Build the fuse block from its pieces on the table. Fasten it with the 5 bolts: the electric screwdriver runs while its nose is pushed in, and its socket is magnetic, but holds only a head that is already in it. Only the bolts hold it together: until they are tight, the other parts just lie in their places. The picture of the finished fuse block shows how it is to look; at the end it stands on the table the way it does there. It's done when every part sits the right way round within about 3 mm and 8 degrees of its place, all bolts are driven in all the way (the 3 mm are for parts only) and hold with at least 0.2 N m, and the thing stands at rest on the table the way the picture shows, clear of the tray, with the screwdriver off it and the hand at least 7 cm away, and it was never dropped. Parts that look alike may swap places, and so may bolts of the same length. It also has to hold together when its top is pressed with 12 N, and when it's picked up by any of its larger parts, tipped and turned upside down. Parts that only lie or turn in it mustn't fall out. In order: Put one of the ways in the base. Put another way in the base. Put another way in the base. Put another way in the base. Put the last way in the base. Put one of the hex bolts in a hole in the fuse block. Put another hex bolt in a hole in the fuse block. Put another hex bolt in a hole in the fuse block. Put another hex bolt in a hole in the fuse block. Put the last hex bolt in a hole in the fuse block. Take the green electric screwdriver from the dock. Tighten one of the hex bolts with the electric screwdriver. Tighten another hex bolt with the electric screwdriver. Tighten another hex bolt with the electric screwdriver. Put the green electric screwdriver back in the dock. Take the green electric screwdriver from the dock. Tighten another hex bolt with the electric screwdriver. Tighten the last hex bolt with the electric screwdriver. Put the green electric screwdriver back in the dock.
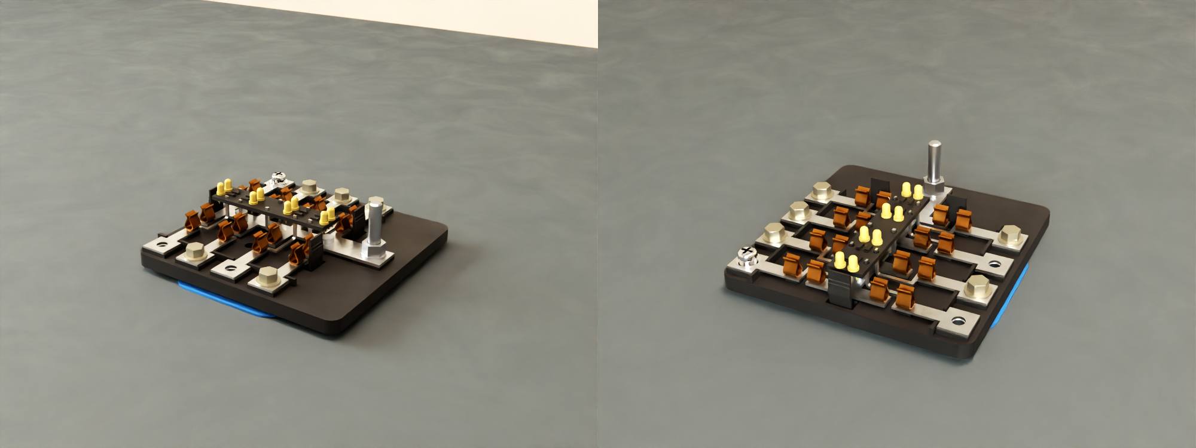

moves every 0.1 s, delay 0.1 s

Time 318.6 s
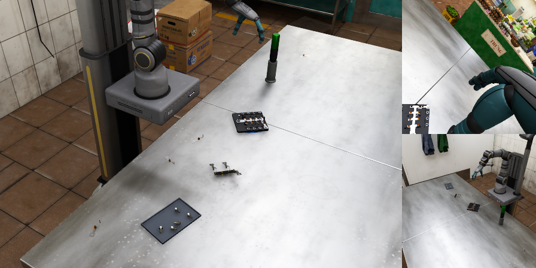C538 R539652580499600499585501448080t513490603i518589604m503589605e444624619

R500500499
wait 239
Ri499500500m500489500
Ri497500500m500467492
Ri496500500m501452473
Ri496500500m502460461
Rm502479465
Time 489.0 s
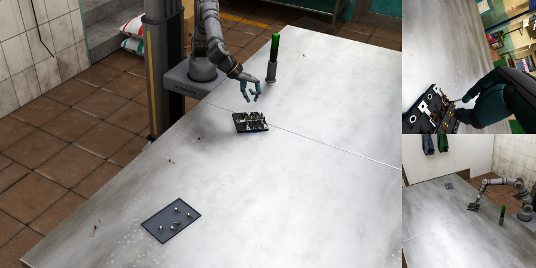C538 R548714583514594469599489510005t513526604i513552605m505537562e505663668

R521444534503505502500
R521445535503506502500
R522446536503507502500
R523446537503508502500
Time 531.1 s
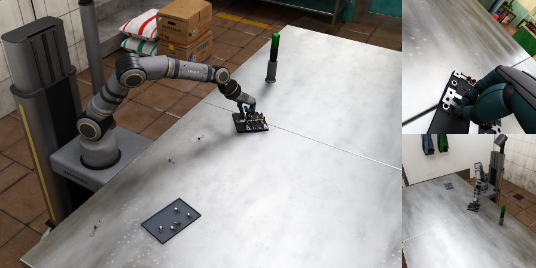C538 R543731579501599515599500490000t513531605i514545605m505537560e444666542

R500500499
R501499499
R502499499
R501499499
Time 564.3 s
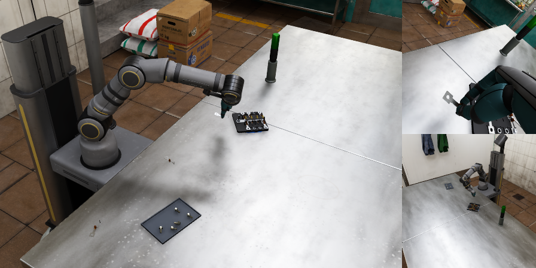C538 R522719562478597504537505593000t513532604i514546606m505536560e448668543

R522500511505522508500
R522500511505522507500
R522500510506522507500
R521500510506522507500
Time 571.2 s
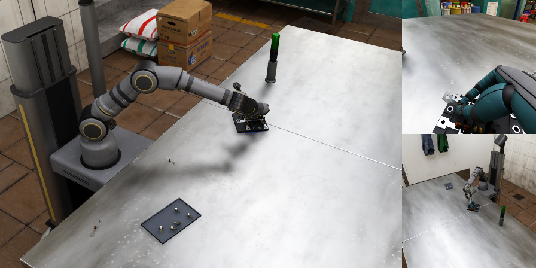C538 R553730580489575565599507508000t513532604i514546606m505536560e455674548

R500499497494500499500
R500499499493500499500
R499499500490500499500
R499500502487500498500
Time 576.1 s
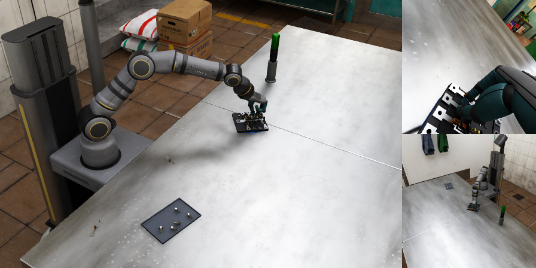C538 R553731580496599511600503505000t513532604i514545605m505536560e450673564

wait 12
R499499499502500499500
R499499499503500498500
R499499499505500497500
R499499499505500497500
R499499498505500497500
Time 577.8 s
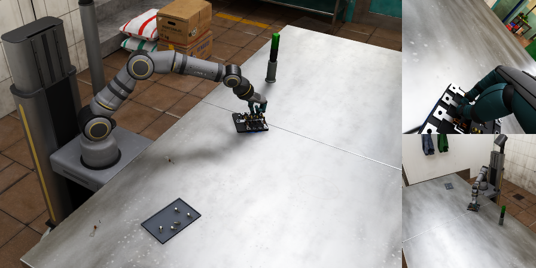C538 R552731580498599514600501505000t513532604i514545605m505536560e449671563

R498499498505500497500
R498499498505501498500
Rt500502499
R499499498502500499500
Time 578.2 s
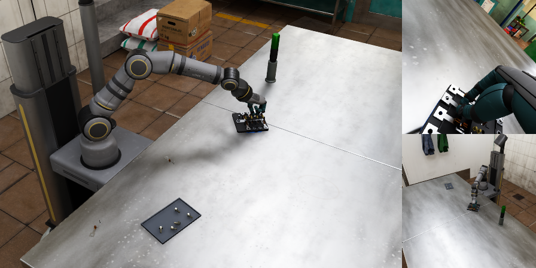C538 R552731580501598520600498505000t513532605i514545605m505536560e448670561

R499499498
hold
R500499499
R501499500t500502500
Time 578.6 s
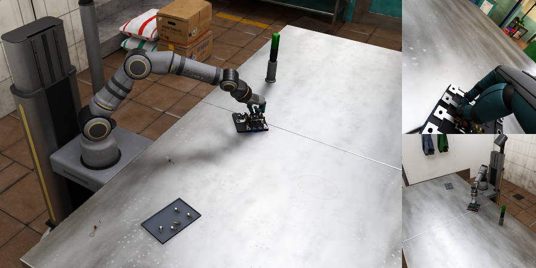C538 R552731580502598520600497505000t513532604i514545605m505536560e448670561

R502499500
hold
R500500499
R498500499
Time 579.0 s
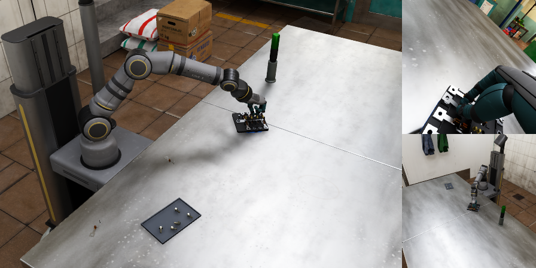C538 R552731580502598520600497505000t513532605i514545605m505536560e448670561

hold
R498499499
hold
R501499500
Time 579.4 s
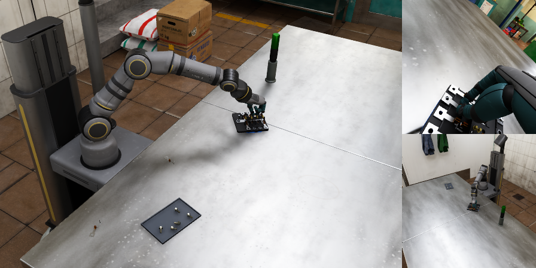C538 R552731580502598520600497505000t513532605i514545605m505536560e448670561

hold
hold
hold
R498499499
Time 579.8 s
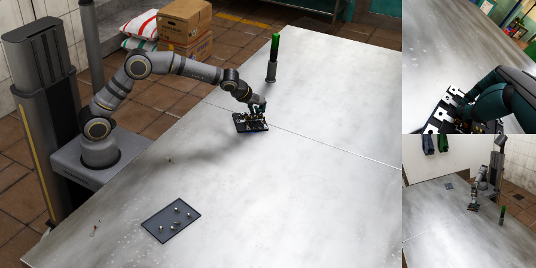C538 R552731581502598520600497505000t513532605i514545605m505536560e448670561

hold
hold
hold
R501500500
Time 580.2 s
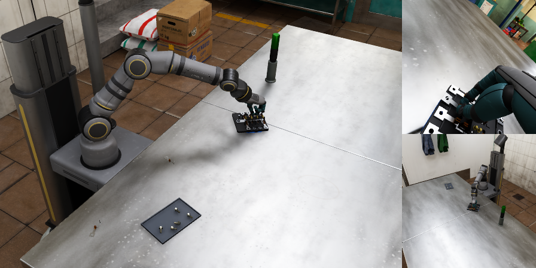C538 R552731580502598520600497505000t513532605i514545605m505536560e448670561

R502500500
hold
R500499499
R499499498
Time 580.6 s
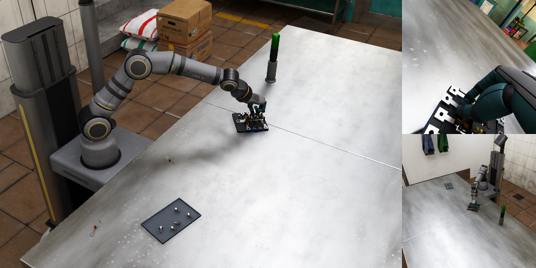C538 R552731581502598520600497505000t513533605i514544605m505536560e448670561

R498499498
R499499498
hold
hold
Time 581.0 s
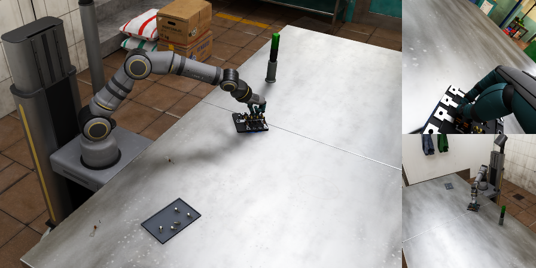C538 R552731580502598520600497505000t513533604i514544605m505536560e448670561

Ri500499500
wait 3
Ri500499500
hold
hold
Rt500502499i500498499
hold
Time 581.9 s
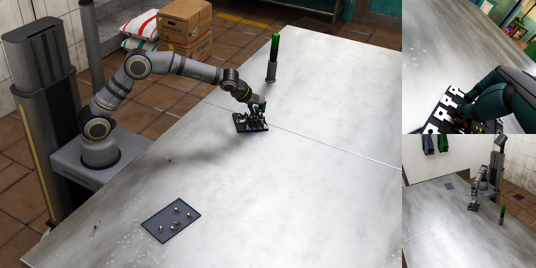C538 R552731580502598520600497505000t513534604i514543605m505536560e448670561

hold
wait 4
Rt500501500
hold
hold
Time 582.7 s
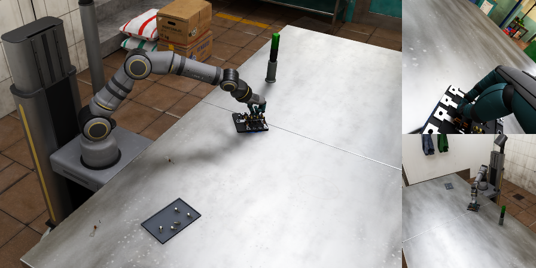C538 R552731580502598520600497505000t513534604i514543605m505536560e448670561

Rt500502500
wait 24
Rt500501500i500499500
Rt500499500i500501500
Rt500498500i500502500
Rt500497500i500503500
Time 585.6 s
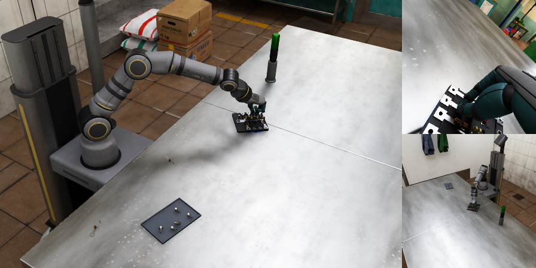C538 R552731580502598520600497505000t513534605i514543605m505536560e448670561

Rt500497500i499504500
Rt500497500m500500501
Ri500503500m500500502
Ri500502500
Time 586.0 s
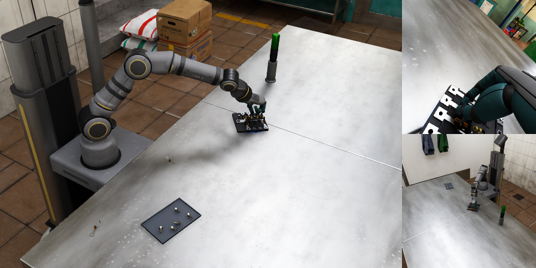C538 R552731580502598520600497505000t513531604i514546605m505536560e448670561

hold
Rm500500501
Ri500501501
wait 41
R500497499
R500491499
R499485499
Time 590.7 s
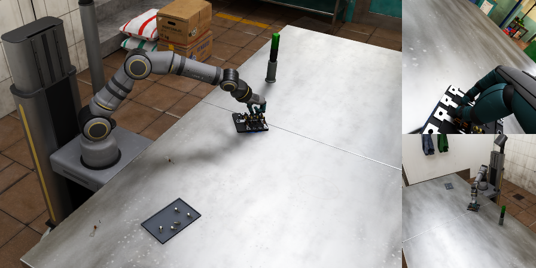C538 R552731580502598520600497505000t513530604i514549606m505536562e448670561

R499482499
R499484499
hold
hold
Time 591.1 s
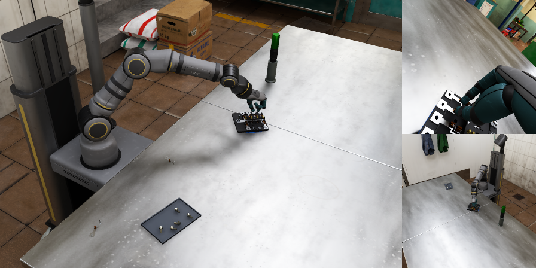C538 R552726580502598520600497505000t513530604i514549606m505536562e447669561

hold
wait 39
R500499500499501501500
R500499500496502502500
R501499501492504504500
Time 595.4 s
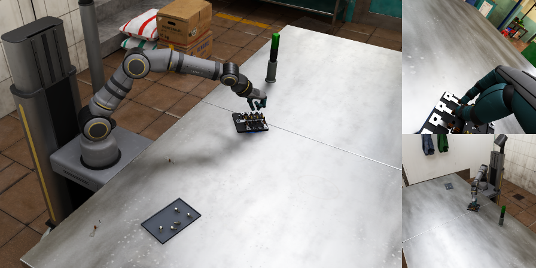C538 R552725580502598520600497505000t513530604i514549606m505536562e447669561

R501499502486507506500
R501499503482509508500
R501498504480510508500
R501499503482509507500
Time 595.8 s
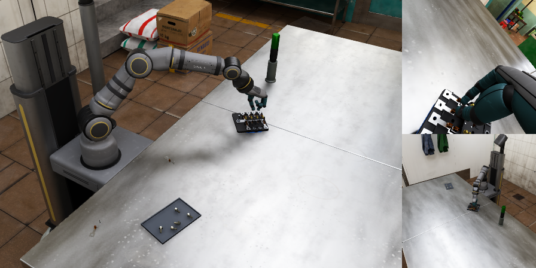C538 R552725581497600508600503499000t513530604i514549606m505536562e449672566

R500501503486507505500
R500502501
R499502500496502502500
hold
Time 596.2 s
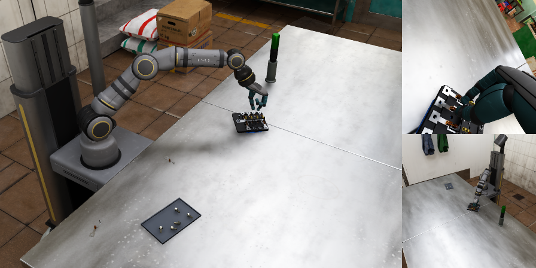C538 R552726581490599491599509489000t513530604i514549606m505536562e452679572

hold
hold
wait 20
R500500499500500499500
R500503499500500498500
